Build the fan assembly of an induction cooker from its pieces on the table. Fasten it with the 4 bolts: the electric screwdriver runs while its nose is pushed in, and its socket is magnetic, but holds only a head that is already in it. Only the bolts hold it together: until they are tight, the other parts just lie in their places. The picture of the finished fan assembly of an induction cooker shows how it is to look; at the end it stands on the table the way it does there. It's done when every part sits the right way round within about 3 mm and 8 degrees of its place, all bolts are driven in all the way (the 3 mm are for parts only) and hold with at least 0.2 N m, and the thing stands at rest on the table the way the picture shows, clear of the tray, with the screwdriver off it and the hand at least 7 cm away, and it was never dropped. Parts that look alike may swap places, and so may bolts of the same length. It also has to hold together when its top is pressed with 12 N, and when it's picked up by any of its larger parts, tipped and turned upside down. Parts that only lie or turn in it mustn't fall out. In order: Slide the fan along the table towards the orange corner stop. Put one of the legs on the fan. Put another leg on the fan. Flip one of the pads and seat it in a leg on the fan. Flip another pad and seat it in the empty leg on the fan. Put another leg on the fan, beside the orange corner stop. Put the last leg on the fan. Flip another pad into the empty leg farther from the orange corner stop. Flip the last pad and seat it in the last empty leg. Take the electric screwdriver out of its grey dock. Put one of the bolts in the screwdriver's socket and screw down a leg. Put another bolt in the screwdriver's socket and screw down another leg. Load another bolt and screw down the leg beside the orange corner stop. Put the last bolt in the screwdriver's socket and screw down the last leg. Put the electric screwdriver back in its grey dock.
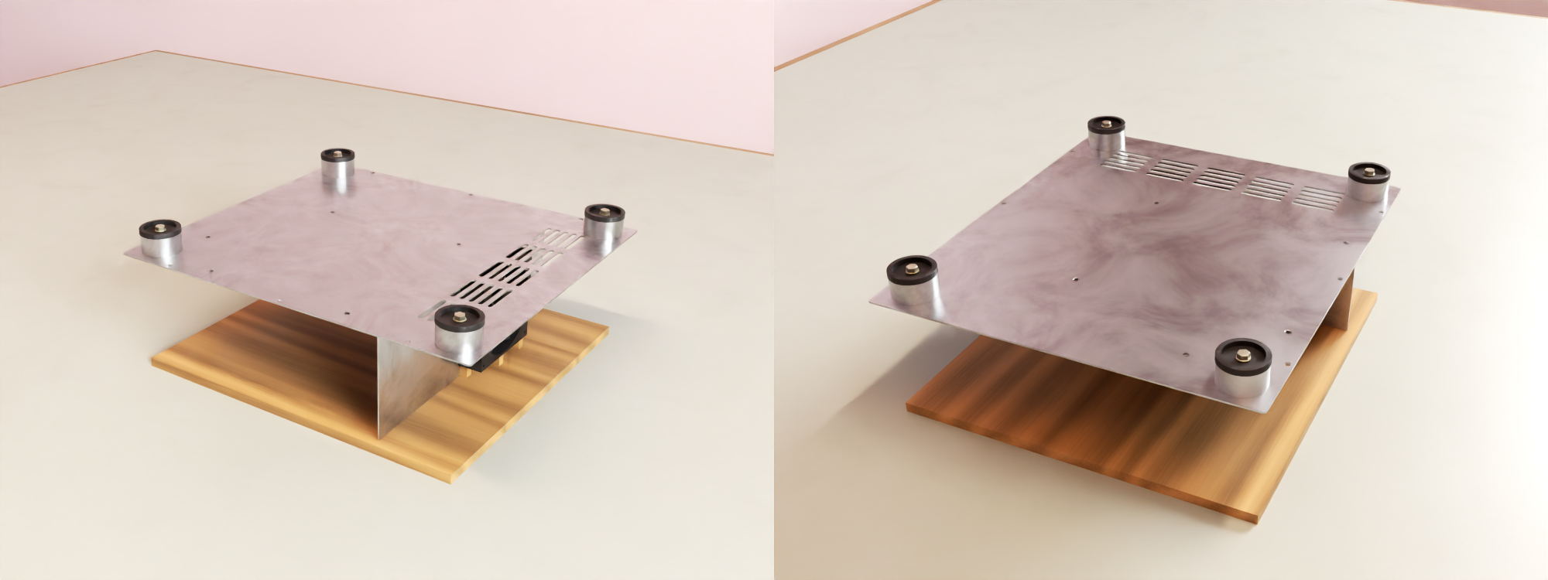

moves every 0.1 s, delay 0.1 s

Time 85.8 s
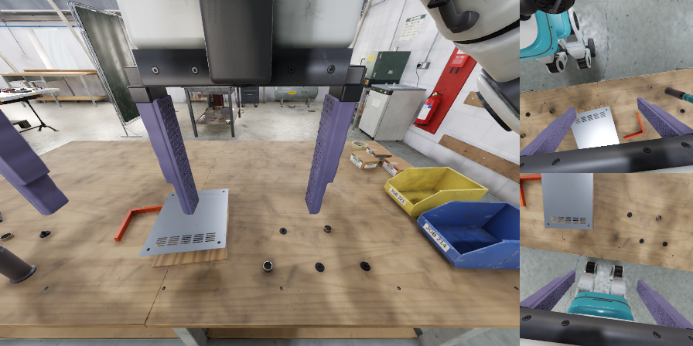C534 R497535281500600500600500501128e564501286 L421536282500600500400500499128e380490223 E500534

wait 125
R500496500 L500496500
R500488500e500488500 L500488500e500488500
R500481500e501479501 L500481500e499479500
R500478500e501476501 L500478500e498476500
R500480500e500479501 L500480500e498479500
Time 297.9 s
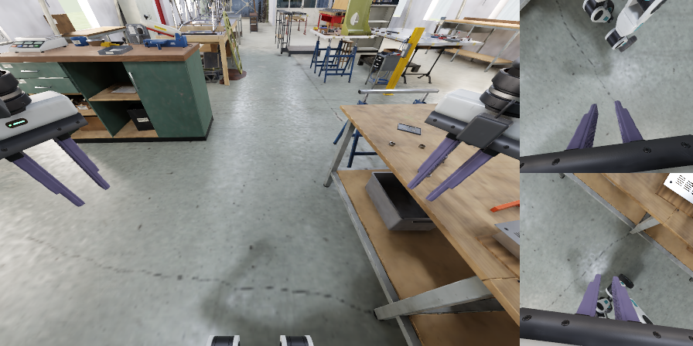C545 R582566301501600501551501414024e631522250 L417566299500600500451500413036e369513244 E500545

B552500501
B554500501
B551500500
R501500499 L501500500 B543500500
B530500500
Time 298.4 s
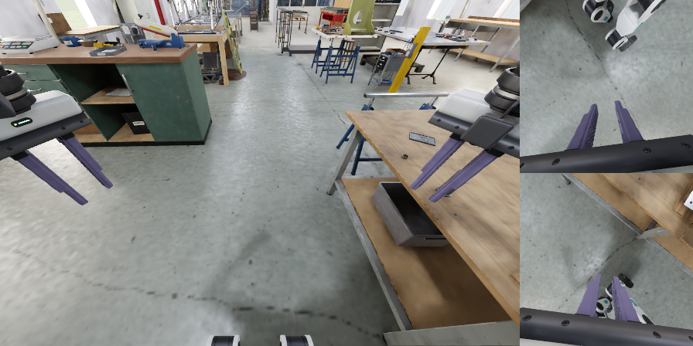C545 R582566300501600500550500414024e631522249 L417566300500600500450500413036e369513243 E500545

L500499499 B514500500
B503500498
R501499497500501500500 L501499499 B503500493
R504500496500502500500 L505500504501501500500 B508500486
R508502495500502500500 L508501509500503500500 B514500479
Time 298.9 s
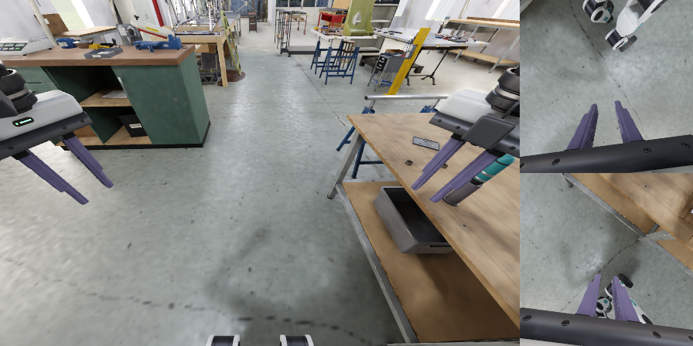C545 R583566300501600500550500413024e632522249 L417566300500600500450500413036e369513245 E500545

R510501492500503500500 L509500509500503500500 B519500472
R509500491500503500500 L510499508500503500500 B523499466
R508500492500503500500 L510500508500503500500 B527499460
R508500493 L509500508500503500500 B531499454
R508500493499502500500 L508500507500503500500 B535498449
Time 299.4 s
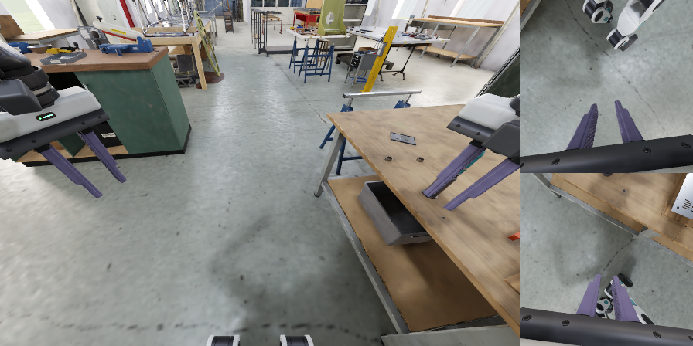C545 R587566296501600500545500411024e634524243 L422566304500600500446500416036e372510249 E500545

R507500492499503500500 L508501507500502500500 B538498444
R507501493500503500500 L509501507500502500500 B540498439
R506500493500502500500 L508500506500502500500 B543498435
R506500493500502500500 L506499505500502500500 B546497431
R505500494500502500500 L506500505500502500500 B548496427
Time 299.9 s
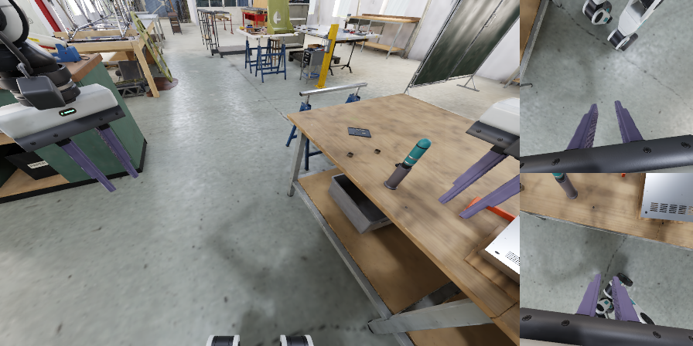C545 R591566291501600500541500409024e636526238 L427566308500600500442500419036e375507254 E500545

R505500495500502500500 L506500505500502500500 B550496424
R504500495 L506500504e504495503 B551496422
R503501496499501500500 L504500503501501500500 B553496420
R503501497 L503500502 B554496419
R502500498 L502500502500501500500 B554496418
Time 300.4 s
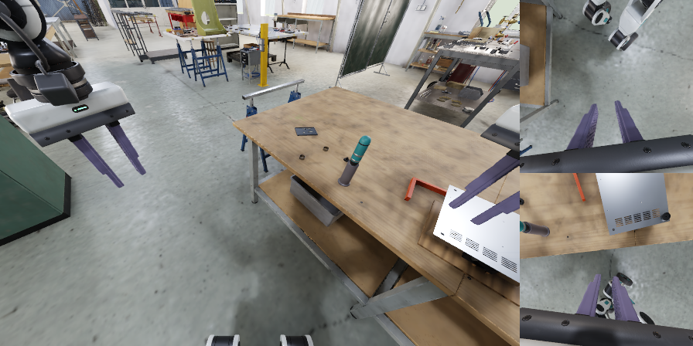C545 R593566289501600500538500408024e636527234 L430566310500600500439500420036e378505257 E500545

R501500498500501500500 L502500501 B554496418
B554496418
B553496419
R500500501 B552496421
R499500501500499500500 L499500498 B551497423
